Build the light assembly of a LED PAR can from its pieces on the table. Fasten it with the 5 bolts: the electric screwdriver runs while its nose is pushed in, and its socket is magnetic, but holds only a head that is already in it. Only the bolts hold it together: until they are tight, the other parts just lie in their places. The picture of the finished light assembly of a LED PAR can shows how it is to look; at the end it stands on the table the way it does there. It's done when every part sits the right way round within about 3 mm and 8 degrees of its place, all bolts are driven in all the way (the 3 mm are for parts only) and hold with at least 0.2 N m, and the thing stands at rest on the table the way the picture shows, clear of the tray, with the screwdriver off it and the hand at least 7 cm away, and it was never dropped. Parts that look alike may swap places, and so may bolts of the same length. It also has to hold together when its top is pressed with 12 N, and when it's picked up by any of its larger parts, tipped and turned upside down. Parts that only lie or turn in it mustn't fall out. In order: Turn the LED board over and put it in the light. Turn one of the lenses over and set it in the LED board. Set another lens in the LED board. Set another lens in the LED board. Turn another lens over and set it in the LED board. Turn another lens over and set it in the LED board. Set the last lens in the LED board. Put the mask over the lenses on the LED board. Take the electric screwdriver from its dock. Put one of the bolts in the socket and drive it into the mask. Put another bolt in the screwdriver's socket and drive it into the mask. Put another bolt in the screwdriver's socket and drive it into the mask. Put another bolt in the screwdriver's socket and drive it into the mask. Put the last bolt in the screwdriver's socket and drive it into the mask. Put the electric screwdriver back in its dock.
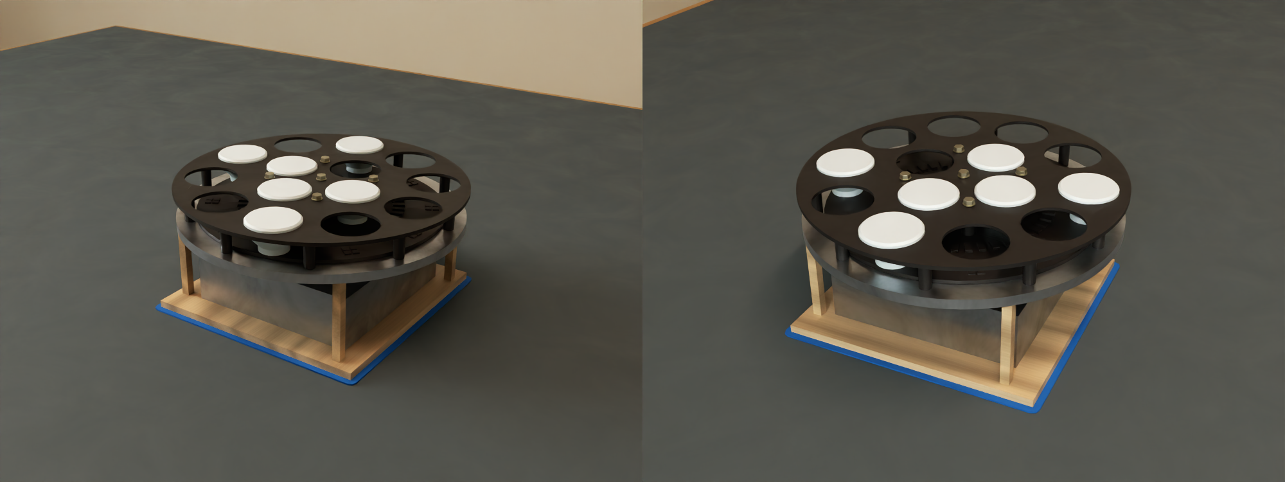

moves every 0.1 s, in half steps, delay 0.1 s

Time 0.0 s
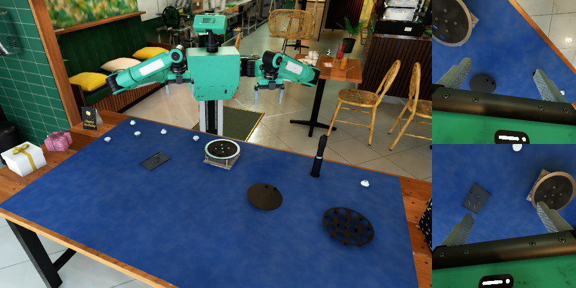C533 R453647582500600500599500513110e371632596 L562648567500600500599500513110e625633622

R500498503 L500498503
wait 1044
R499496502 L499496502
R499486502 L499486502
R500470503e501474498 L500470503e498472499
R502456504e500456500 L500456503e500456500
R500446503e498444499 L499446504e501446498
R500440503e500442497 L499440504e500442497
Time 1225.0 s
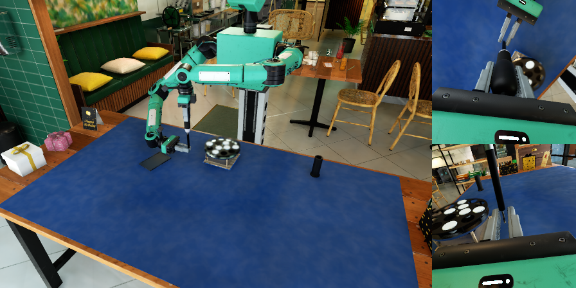C533 R465699539592503462462500408014e410668649 L464656540499600501515499599035e558598534

hold
hold
R503498502
hold
hold
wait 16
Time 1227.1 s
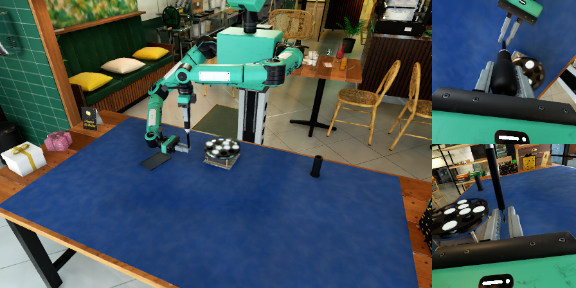C533 R465699539592503462462500408013e410668649 L464656540499600501515499599035e558598534

hold
hold
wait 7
L507494501
L511494499
L526494503
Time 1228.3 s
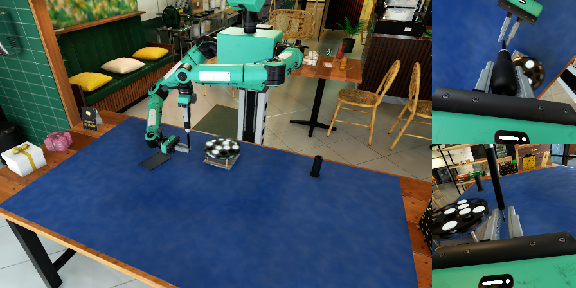C533 R465699539592503462462500408013e410668649 L465655539499600501515499599035e559598534

L540494511
L554494525
L562498541
L566500552e545492485
L569502558
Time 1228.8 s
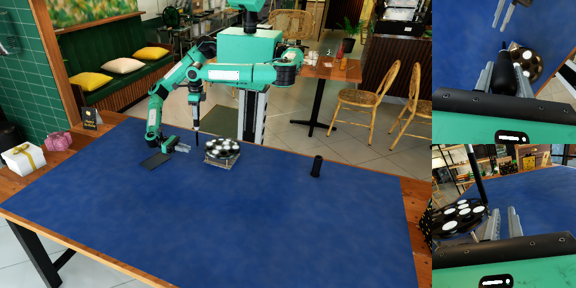C533 R465699539592503462462500408013e410668649 L478655547499600500515500599035e571596529

L569502558498500499500
L568502556
L568500556
L569500558
L568500556
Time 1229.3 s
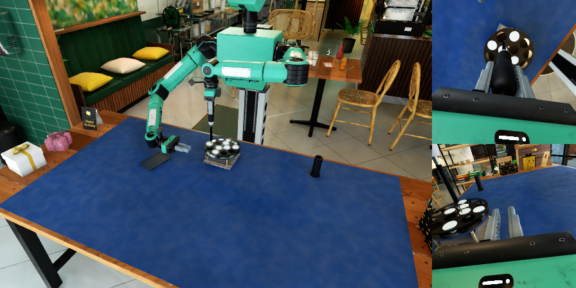C533 R465699539592503462462500408013e410668649 L496657562499600499515501599035e582595527

L563500553
L550502543
L536508532
L522510517
L509508507
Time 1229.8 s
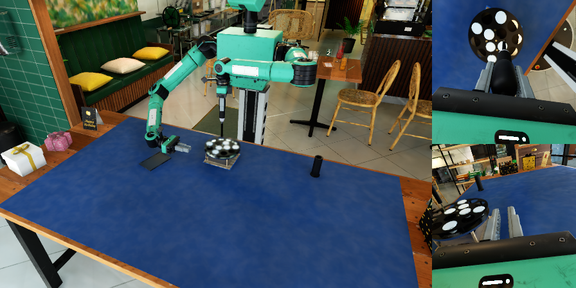C533 R465699539592503462462500408013e410668649 L507659571499600500515500599035e588595526

L503502502
hold
hold
hold
hold
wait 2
